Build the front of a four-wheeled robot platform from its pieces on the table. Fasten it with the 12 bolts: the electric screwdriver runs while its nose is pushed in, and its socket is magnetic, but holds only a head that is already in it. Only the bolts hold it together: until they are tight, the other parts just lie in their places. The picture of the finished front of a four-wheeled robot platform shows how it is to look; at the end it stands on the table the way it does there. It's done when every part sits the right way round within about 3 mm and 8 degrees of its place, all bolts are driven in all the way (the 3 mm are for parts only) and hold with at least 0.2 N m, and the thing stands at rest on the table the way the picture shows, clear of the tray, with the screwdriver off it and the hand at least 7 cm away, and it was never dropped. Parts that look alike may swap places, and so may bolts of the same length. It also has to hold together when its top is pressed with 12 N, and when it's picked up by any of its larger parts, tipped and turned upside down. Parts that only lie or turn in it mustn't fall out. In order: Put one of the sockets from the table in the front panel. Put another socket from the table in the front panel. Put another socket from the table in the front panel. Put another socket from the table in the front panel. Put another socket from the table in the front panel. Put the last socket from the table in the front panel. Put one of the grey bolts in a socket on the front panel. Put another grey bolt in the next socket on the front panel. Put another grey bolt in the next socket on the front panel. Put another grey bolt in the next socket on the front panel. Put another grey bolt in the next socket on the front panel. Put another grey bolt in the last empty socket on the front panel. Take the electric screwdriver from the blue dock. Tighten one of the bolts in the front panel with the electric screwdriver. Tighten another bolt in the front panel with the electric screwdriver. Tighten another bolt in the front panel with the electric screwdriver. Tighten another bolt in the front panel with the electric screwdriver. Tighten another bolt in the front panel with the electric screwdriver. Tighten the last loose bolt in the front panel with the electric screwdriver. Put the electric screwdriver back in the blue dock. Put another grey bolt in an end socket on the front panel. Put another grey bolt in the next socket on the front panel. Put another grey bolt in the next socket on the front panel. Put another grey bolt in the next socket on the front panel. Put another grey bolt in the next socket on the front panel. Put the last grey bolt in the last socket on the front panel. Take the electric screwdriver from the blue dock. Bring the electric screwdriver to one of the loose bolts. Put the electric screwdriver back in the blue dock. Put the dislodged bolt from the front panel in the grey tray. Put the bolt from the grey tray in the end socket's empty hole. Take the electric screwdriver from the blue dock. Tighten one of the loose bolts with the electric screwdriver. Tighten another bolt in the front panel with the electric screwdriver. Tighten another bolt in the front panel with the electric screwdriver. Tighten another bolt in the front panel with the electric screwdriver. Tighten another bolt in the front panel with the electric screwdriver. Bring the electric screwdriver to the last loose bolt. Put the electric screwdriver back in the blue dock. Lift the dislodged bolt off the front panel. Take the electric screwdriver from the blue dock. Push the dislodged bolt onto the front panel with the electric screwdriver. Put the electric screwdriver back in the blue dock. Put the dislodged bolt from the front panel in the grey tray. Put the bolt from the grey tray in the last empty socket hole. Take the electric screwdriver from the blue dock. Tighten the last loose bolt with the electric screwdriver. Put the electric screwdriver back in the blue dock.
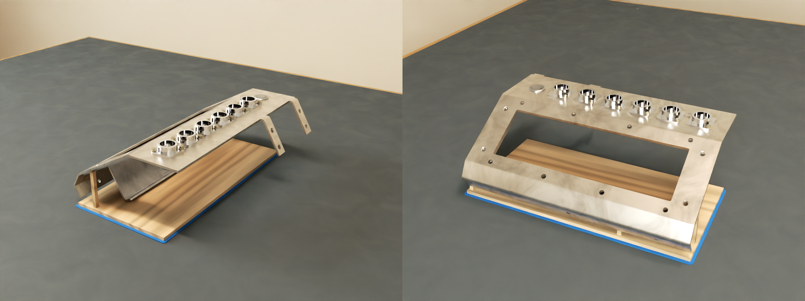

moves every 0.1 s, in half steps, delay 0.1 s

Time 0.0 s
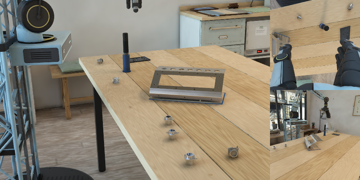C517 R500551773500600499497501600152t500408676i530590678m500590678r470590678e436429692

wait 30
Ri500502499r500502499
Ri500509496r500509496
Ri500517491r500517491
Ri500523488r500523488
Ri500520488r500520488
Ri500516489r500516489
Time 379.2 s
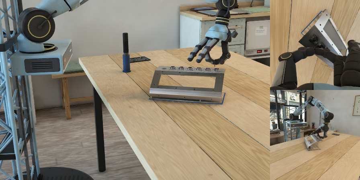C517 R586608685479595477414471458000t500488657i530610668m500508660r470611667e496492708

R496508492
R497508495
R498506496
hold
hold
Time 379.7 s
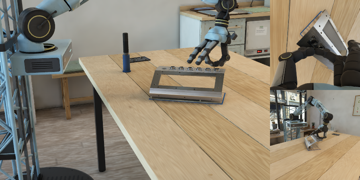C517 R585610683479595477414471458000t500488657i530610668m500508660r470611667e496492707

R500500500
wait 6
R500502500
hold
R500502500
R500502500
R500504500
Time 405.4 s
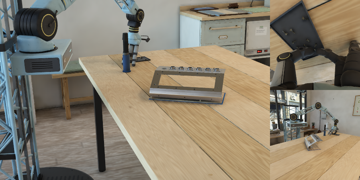C517 R492639846488599500486498401006t500484658i530615665m500513660r470614665e449502768

R498486499i500499500
Ri500506495m500501500r500505497
Rt500499500i500510493r500507494
Rr500508494
R500498500i500507495m500501500r500506495
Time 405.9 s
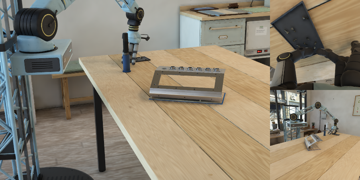C517 R492637846488599500486499401007t500483658i530619661m500514660r470619662e449500768

hold
Ri500502498
Ri500501499
Ri500501499
R493496499i500503497
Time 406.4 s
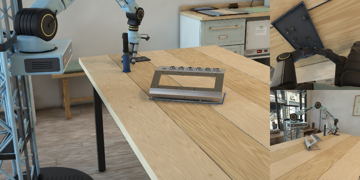C517 R492637846488599500486499401009t500483657i530622659m500515660r470624657e449500768

R480488502
R464482506r500500499
R450482510
R451486509r500501499
R466488503
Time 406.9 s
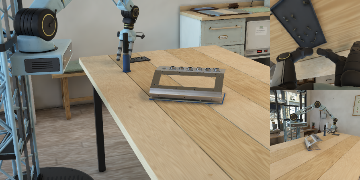C517 R483634848488599500486499401009t500483657i530622659m500515660r470624657e444496768

R483494499
hold
R499498502
R500498500
hold
hold
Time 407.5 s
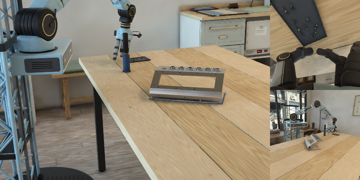C517 R480633848488599500486499401009t500483657i530622659m500515660r470625657e441494768

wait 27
R507502498500502500500
R521504497500504500500
R538508495500510500500e525512495
R550510493500518500500
R550512493500518500500
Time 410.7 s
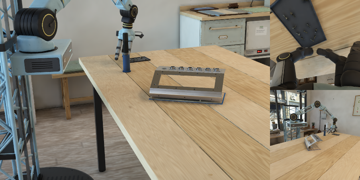C517 R484634847488599501482499402009t500483657i530622659m500515660r470625657e444495767

R538508495
R518504497
R507500498
hold
hold
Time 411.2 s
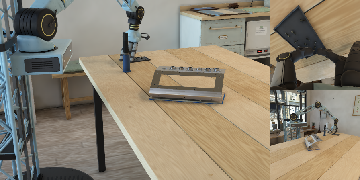C517 R493636846488599502475498403009t500483657i530622659m500515660r470625657e448499767

hold
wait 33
R500504500i500502498m500499500
R500514500502502501500t500501500i500500499m500498499r500496503
R498518499i500499501r500494505
R498516499i500499501r500493506
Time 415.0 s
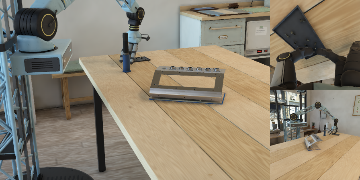C517 R493638846488599502474499403007t500483657i530620661m500514659r470623658e449499767

R500508500t500501500i500500499m500499500r500494505
R500506500i500499500r500495504
Rm500499500r500496503
R500502500i500506495m500501501r500508493
R500500500i500507495m500501501
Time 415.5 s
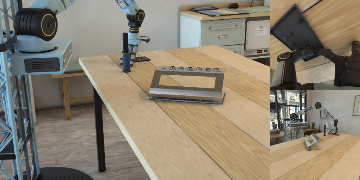C517 R492640846488599502474499403005t500484657i530619662m500513659r470615664e449501768

hold
hold
hold
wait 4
Rt500501500m500498500
Rt500505500m500495500
